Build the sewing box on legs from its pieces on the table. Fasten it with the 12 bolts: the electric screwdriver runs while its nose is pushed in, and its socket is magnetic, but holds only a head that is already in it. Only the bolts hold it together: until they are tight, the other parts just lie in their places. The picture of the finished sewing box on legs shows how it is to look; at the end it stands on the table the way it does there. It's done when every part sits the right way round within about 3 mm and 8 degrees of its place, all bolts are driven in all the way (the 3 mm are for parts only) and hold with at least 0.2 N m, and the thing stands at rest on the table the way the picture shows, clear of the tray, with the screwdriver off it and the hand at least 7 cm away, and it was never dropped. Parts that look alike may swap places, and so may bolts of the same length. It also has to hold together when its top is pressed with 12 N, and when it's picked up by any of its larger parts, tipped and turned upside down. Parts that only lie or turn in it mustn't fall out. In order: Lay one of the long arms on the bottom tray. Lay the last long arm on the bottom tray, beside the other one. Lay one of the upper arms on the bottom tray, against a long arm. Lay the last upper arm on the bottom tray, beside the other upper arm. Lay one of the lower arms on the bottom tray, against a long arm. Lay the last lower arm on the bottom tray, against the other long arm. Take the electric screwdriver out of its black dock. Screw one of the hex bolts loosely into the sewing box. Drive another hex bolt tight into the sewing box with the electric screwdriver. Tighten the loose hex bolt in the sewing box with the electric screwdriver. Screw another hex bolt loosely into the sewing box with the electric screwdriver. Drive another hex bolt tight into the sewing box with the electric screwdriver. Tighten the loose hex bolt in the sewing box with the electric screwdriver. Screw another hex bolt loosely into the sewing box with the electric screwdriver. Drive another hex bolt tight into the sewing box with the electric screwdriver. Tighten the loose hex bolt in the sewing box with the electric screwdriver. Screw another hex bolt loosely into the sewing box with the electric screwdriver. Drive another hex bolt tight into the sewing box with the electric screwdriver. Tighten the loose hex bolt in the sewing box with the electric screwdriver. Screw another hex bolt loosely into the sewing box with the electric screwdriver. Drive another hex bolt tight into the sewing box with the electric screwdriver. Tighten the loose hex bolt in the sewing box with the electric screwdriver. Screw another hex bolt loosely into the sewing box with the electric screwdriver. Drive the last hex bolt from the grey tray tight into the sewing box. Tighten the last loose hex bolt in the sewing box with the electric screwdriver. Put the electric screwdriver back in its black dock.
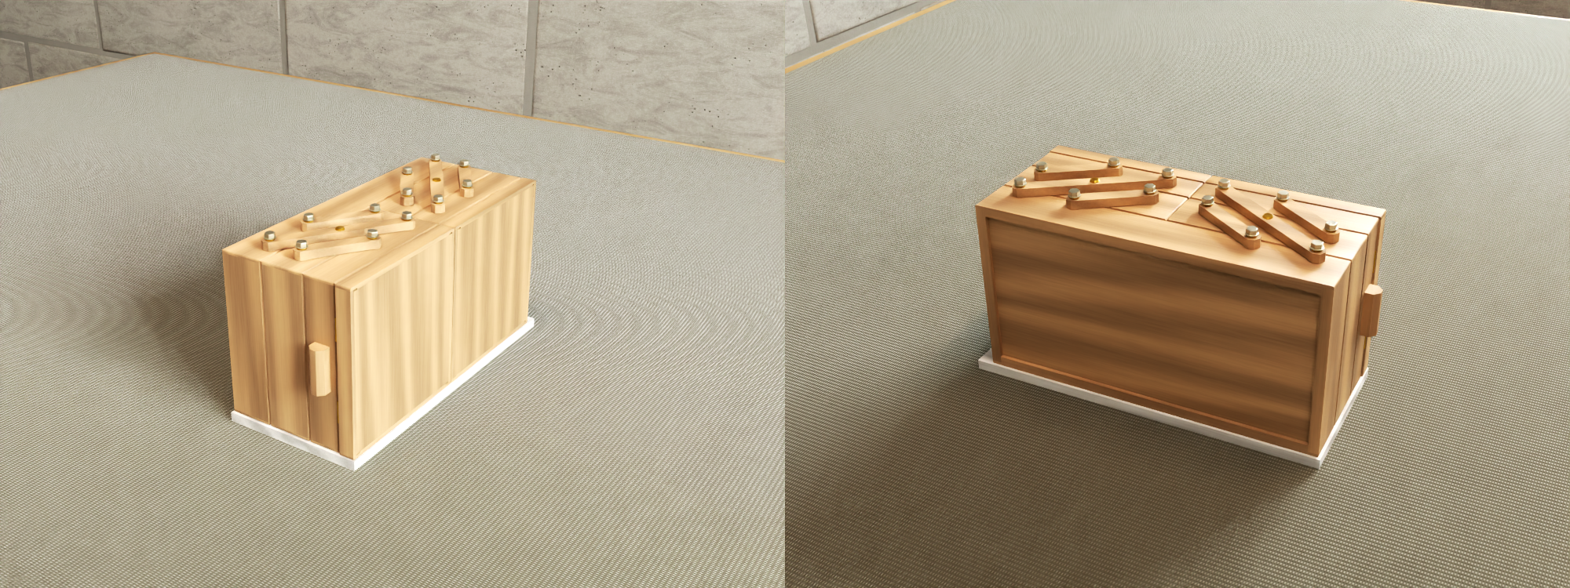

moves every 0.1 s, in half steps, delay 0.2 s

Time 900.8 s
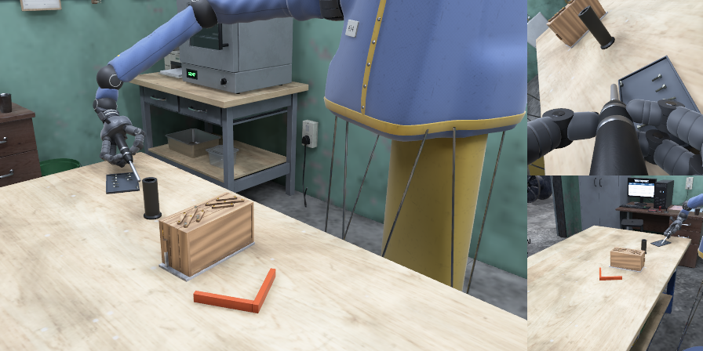C522 R393632624546544423420558485016t500477658i515519660m485512660e448527729

hold
hold
hold
hold
hold
hold
hold
hold
hold
hold
hold
hold
hold
hold
hold
Rt500512495
hold
hold
Rm500493496
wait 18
Ri500486492
hold
hold
hold
hold
